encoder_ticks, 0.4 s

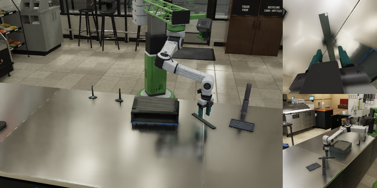R joints 43 87 -105 96 85 -76 42, 895 -30 50, 0 0 -100, 20 -98 0, 53. Torso joints 348. Base. Camera 2193 -878 965, -85 27 -45, 31 95 -1
2539,3035,856,3140,3015,1184,2528,53,348,0,0,2048

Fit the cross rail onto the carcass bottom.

2536,3026,850,3134,3006,1190,2526,53,348,0,0,2048
